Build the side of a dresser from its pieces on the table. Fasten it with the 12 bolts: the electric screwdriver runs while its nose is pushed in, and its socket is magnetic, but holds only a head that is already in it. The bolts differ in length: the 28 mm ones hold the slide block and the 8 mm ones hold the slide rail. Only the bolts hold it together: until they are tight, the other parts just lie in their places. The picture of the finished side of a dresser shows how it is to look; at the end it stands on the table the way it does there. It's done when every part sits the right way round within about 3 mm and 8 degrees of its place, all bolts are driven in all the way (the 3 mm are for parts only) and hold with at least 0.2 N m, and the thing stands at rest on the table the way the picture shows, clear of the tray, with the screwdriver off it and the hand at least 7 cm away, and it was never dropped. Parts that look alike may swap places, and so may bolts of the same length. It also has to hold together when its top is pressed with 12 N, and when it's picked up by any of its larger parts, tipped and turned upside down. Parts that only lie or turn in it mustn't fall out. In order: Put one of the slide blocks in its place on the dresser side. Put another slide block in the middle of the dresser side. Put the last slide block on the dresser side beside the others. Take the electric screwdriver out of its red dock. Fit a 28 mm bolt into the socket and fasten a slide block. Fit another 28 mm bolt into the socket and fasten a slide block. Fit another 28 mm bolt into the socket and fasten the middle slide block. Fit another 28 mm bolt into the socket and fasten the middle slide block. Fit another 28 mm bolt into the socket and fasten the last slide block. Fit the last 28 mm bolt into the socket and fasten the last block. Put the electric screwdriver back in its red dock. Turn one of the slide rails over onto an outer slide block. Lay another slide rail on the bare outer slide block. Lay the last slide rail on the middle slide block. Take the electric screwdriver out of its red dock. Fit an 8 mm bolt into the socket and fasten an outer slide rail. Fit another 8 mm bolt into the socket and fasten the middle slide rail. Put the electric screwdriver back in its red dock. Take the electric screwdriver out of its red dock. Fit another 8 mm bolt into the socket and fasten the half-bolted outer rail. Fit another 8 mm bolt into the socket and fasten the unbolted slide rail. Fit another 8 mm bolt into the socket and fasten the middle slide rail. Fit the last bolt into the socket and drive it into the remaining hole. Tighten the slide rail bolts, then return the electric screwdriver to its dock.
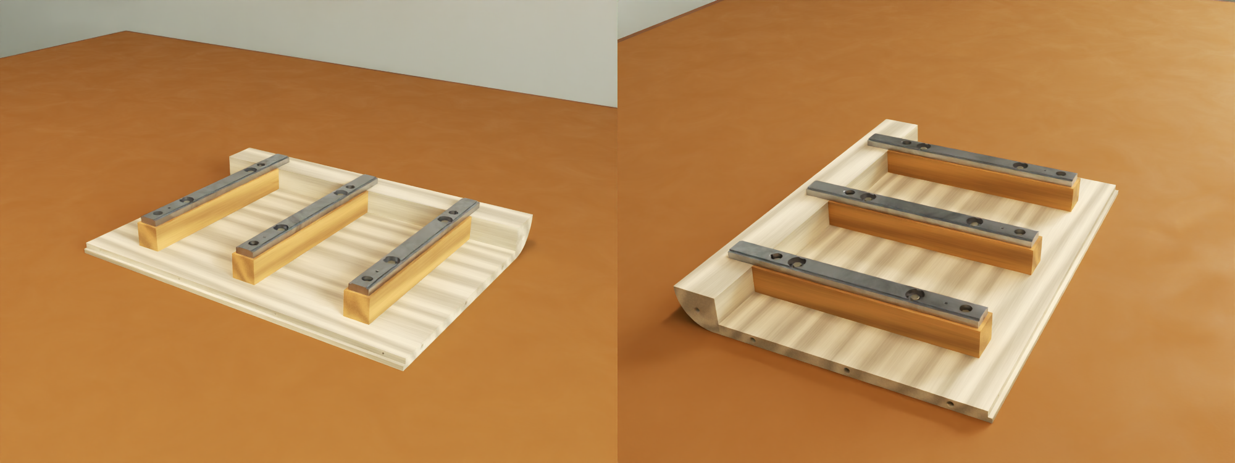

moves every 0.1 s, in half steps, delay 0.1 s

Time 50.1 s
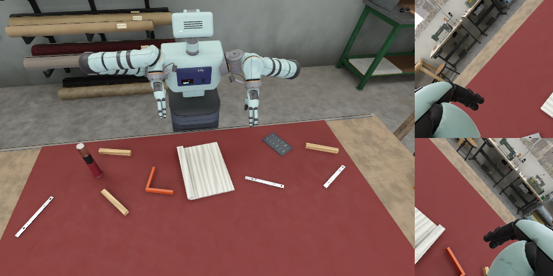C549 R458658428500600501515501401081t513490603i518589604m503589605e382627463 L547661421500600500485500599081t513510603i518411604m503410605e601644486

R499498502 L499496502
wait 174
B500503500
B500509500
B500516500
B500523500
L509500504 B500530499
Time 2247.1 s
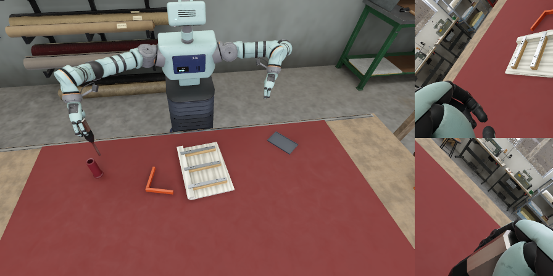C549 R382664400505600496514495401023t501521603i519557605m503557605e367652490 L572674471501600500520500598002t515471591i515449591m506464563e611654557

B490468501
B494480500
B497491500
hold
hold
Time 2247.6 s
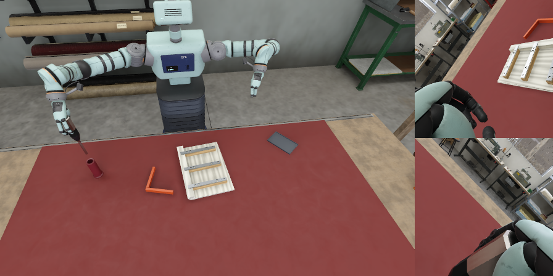C549 R371664402504600496514495401023t501521603i519557605m503557605e352652492 L560674473501600500520500598002t515471591i515449591m506464563e595655559

hold
hold
hold
hold
hold
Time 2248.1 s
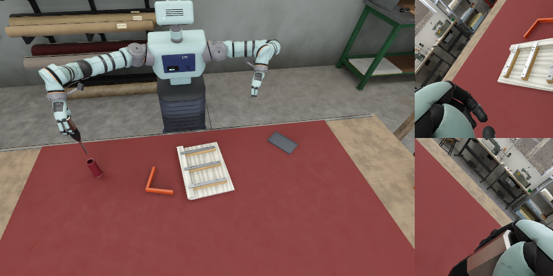C549 R371664402504600496514495401023t501521603i519557605m503557605e352652492 L560674473500600500520500598002t515471591i515449591m506464563e595654560

hold
hold
hold
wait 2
R498500504
R498508504
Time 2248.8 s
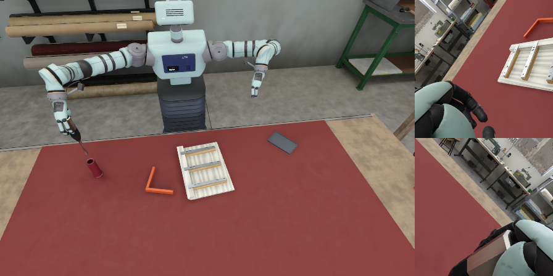C549 R371664402504600496514495401023t501521603i519557605m503557605e352652492 L560674473500600500520500598002t515471591i515449591m506464563e595654560

R494516504
R489522504t507521495
R488522503
R489522504500498500500
R493516506
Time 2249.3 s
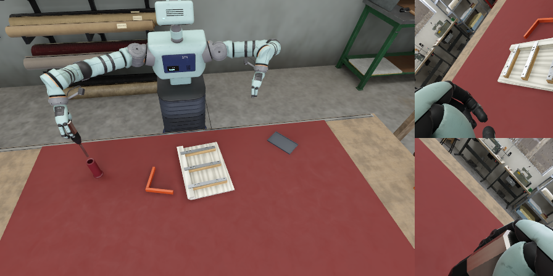C549 R369670402504600496514495401023t501521603i519557605m503557605e350655494 L560674473500600500520500598002t515471591i515449591m506464563e595654560

R496508505
hold
R500496504
hold
hold
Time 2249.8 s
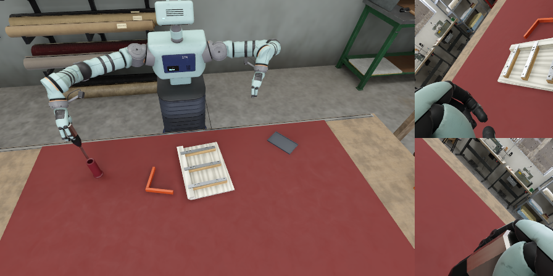C549 R368673402504600496515495401023t501521603i519557605m503557605e348656495 L560674473500600500520500598002t515471591i515449591m506464563e595654560

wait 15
R501496503
R503500503
R502508505
R499516506
R499526506
R498538504
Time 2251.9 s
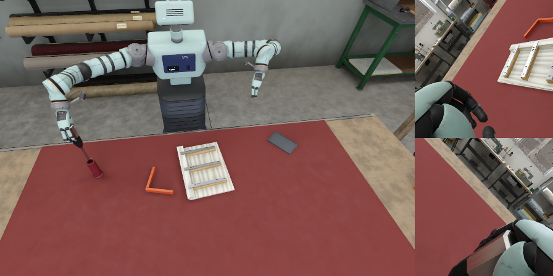C549 R368676403504600496515495401023t501521603i519557605m503557605e348658496 L560674473500600500520500598002t515471591i515449591m506464563e595654560

R499550502
R502556501
R502554501
R501550503
R502542505
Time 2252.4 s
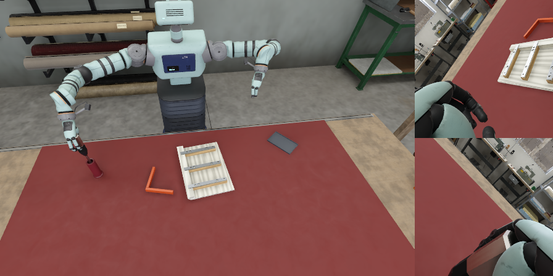C549 R368691402504600496515495401023t501521603i519557605m503557605e346664498 L560674473500600500520500598002t515471591i515449591m506464563e595654559

R504530506
R504518506
R502508505
R501500503m500493498
hold
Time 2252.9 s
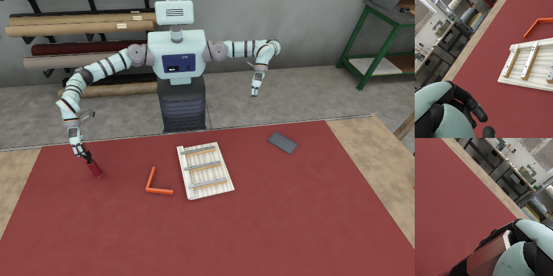C549 R369700403504600496515495401023t501521603i519557605m503557605e345667499 L560674473500600500520500598002t515471591i515449591m506464563e595654560

hold
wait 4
R500496504
R500500504
R499502502500502500500
R499502502
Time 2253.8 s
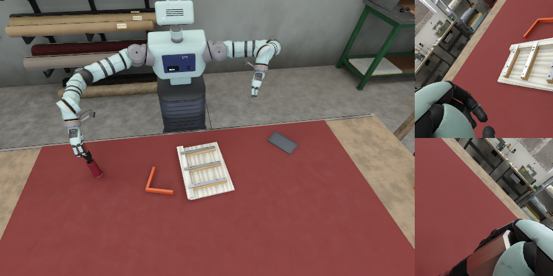C549 R369701403504600496515495401023t501521603i519557605m502557605e345668499 L560674473500600500520500598002t515471591i515449591m506464563e595654559

R499502502
R499504502i499486495
R499506502t506521494
R498504504
R498504504
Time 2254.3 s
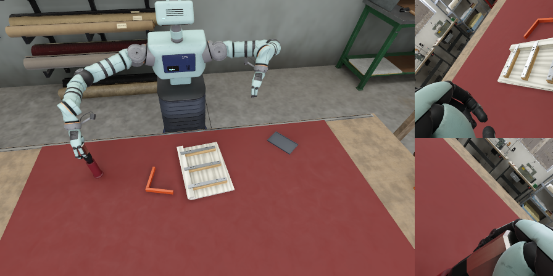C549 R368704402504600496514496401023t501521603i520556605m502557605e345669499 L560674473500600500520500598002t515471591i515449591m506464563e595654559

R501502503t508520495i497488496
hold
R501496503
Ri498486495
hold
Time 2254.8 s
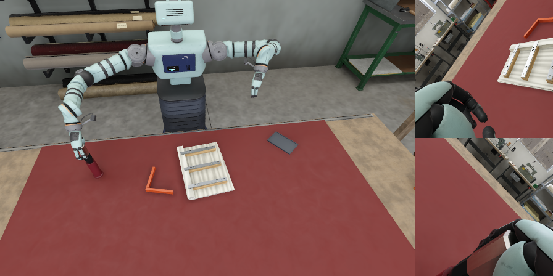C549 R368705402504600496514496401023t500521603i520557605m502557605e345670499 L560674473500600500520500598002t515471591i515449591m506464563e595654560

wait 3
R500496504t504512498i499492498m501496499
Rt500501500i500499500m500499500
Rt500499500i500501500m500501500
Rt500499500i500501500m500501500
Rt500498500i500502500m500502500
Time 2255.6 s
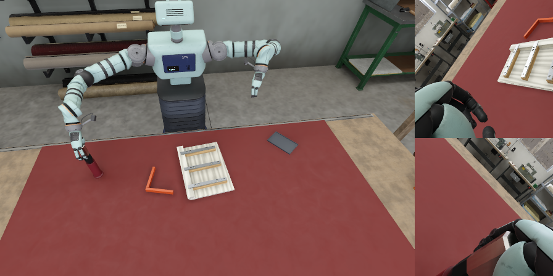C549 R368705402504600496514495401027t500519603i520558605m502558606e345670499 L560674473500600500520500598002t515471591i515449591m506464563e595654560

Rt500498500i500502500m500502500
Rt505492500i499508499m500507499
Rt508494501i498506500m501506499
Rt509496501
Rt507499501
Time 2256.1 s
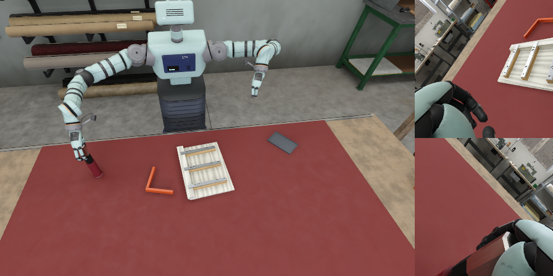C549 R368705403504600496514496401040t506513604i519565605m503565605e345670499 L560674473500600500520500598002t515471591i515449591m506464563e595654559

Rt505496500i499504500m500504500
Rt503492500i499509500m500509500
Rt502492500
Ri500505500
hold
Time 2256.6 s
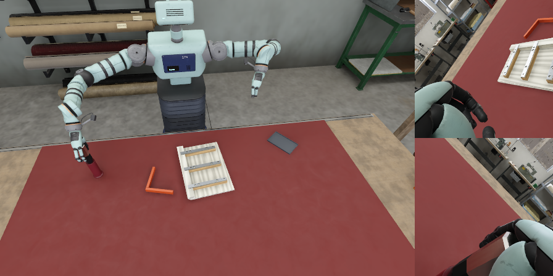C549 R368705403504600496514496401056t512505604i517574606m503574605e345670499 L560674473500600500520500598002t515471591i515449591m506464563e595654559

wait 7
R501494503
R501488503
R501476503
R501460503
R501440503
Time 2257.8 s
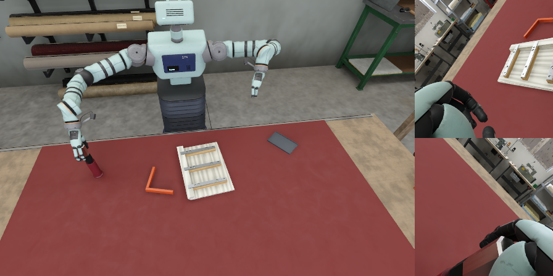C549 R368702403504600496514496401058t513504604i518574606m503574605e345669499 L560674473500600500520500598002t515471591i515449591m506464563e595654559

R501422503
R500412504
R500410504
R497424503
R497444501
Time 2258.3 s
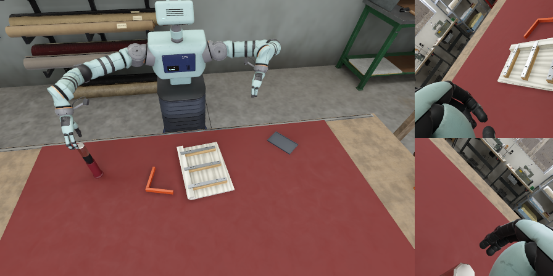C549 R368681403504600496514495401058t513504604i518575606m503574605e346661497 L560674473500600500520500598002t515471591i515449591m506464563e595654559

R497466501
hold
R499494502
R499496502
hold
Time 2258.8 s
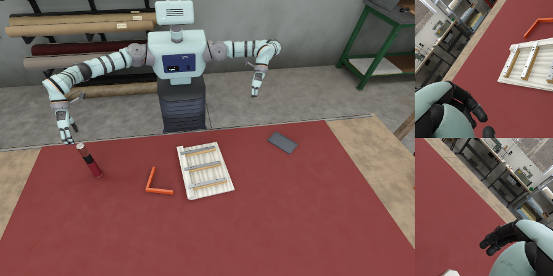C549 R368675403504600496514496401058t513504604i518575606m503574605e348658495 L560674473500600500520500598002t515471591i515449591m506464563e595654559

hold
hold
hold
hold
hold
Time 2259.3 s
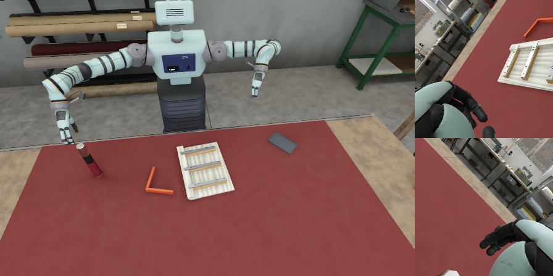C549 R368675403504600496514496401058t513504604i518575606m503574605e348658495 L560674473500600500520500598002t515471591i515449591m506464563e595654559

done
